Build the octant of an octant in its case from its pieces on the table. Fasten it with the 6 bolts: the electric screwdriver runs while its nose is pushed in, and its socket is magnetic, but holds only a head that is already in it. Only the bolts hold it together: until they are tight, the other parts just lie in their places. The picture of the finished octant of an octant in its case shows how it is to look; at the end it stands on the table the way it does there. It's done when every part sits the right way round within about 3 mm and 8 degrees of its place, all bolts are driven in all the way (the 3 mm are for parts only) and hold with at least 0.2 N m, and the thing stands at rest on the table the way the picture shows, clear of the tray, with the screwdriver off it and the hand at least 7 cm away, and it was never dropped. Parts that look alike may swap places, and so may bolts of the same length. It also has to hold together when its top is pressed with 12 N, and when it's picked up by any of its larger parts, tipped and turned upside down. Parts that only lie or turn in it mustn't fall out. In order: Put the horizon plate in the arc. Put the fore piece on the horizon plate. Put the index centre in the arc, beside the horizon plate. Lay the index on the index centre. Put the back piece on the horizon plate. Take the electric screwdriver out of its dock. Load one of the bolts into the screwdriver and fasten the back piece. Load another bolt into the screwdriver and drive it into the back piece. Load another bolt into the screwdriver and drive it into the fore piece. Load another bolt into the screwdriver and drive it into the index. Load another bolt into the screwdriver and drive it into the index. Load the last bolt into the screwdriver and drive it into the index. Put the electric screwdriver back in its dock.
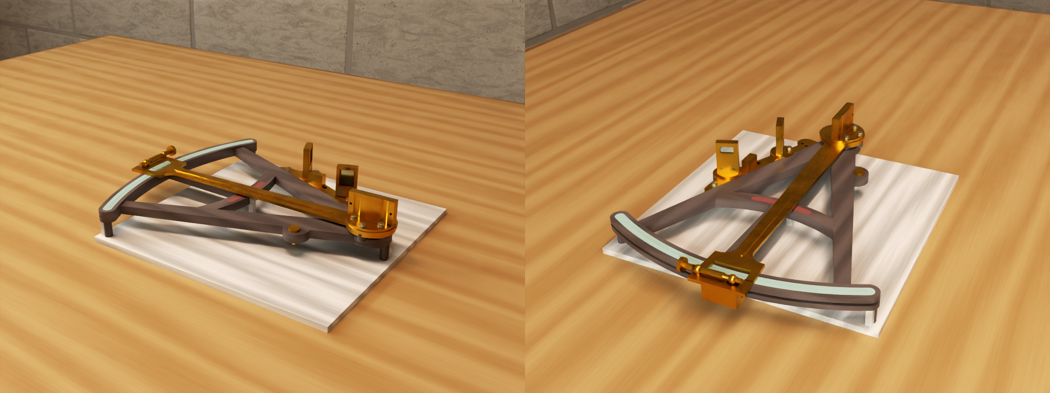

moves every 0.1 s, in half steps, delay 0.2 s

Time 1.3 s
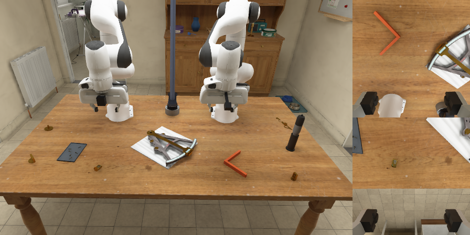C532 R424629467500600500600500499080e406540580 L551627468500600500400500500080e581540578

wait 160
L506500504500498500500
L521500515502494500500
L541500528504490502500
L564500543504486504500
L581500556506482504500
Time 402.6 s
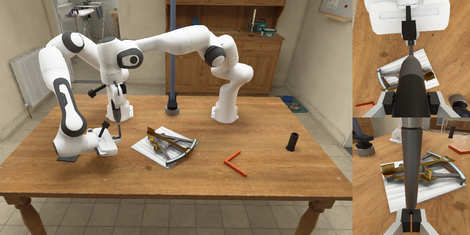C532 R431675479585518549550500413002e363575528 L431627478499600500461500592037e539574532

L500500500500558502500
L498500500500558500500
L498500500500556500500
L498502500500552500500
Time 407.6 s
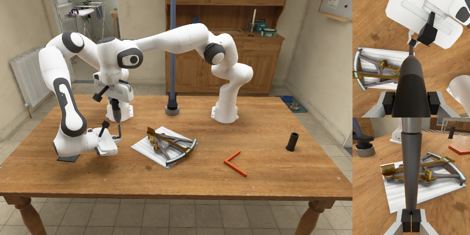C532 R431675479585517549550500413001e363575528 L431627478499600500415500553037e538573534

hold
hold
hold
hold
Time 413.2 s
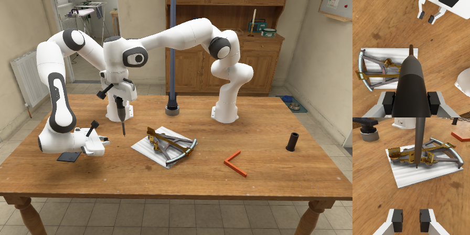C532 R415675474580534548552498415020e363572531 L437628484499600499422500563037e544567535

R418518502466490546507 L577520564498532498500
R422518502466490546500e538452540 L577520562498532498500
R422518502466490546500 L575520558498532498500
R420518502464490546497 L569524555498530498500
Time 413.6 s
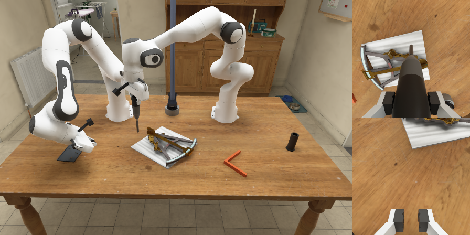C532 R397679474561568540559495419017e371561538 L453632497498600497439501580037e558553546

R422518502464490548500 L556530545498522498500
R424518502466490548496 L537534530498514498500
R424518502466490548500 L519536513500506498500
R420522502464490546500 L504538504
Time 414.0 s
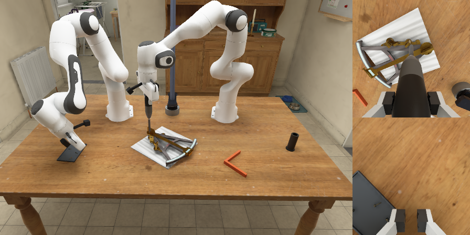C532 R381683474532592523566496425013e378553545 L466639507498600496456503590037e565545562

R436536501470492539500 L500536500
R460560502481496525500 L498530498
R486564501489496513500 L498518500500502500500
R496548502496498506503
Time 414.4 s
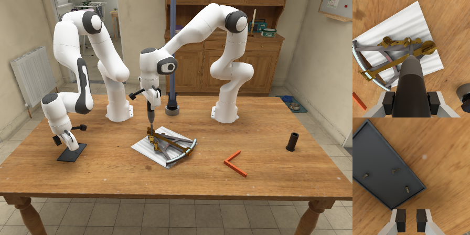C532 R366689474503600503571500429013e381551548 L467647508499600496457503590037e564545560

R500524500
hold
R500502500498500500496 L500498500
hold
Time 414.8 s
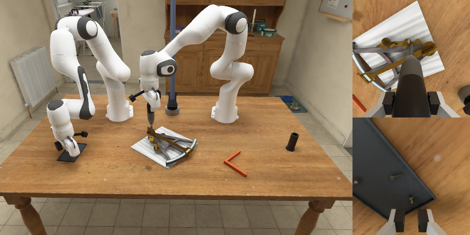C532 R364697474499600501571501430016e378556541 L467648508499600496458503591037e564546558

hold
hold
hold
hold
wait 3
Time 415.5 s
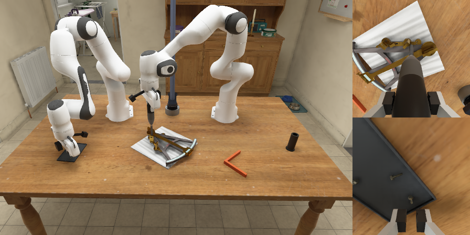C532 R364697474499600500571500430012e377556541 L467649508499600496458503591037e564546558

hold
hold
hold
hold
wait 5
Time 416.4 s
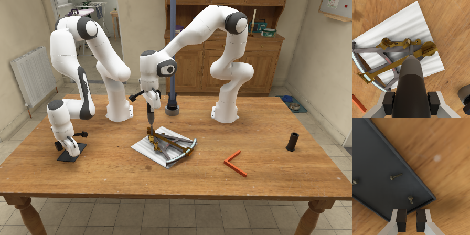C532 R364697474500600500571500430012e377556541 L467649508499600496458503591037e564546558

hold
hold
hold
hold
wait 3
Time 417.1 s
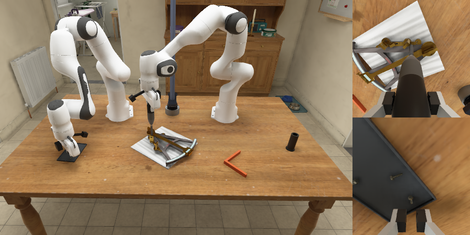C532 R364697474500600500571500430012e377556541 L467649508499600496458503591037e564546558

hold
hold
hold
hold
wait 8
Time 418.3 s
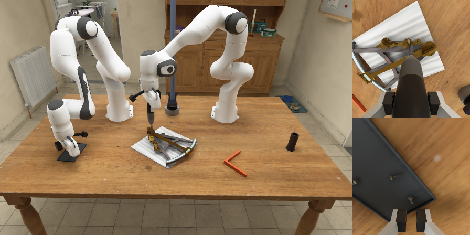C532 R364697474500600500571500430012e377556541 L467649508499600496458503591037e564546558

hold
hold
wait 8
L500498496
L498498492
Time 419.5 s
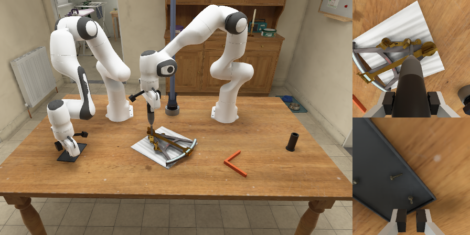C532 R364697474500600500571500430012e377556541 L467649508499600496458503591037e564546558

L498498492
hold
hold
hold
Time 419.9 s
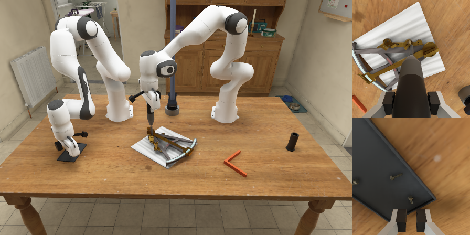C532 R364697474499600500571500430012e377556541 L467649507499600497458503591037e564546557

hold
hold
hold
hold
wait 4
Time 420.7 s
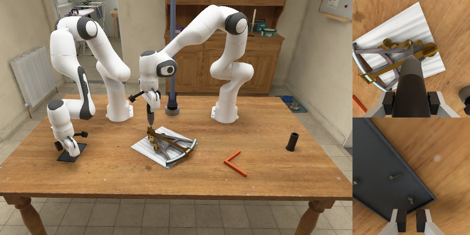C532 R364697474500600500571500430012e377556541 L467649507499600496458503591037e564546557

hold
hold
hold
hold
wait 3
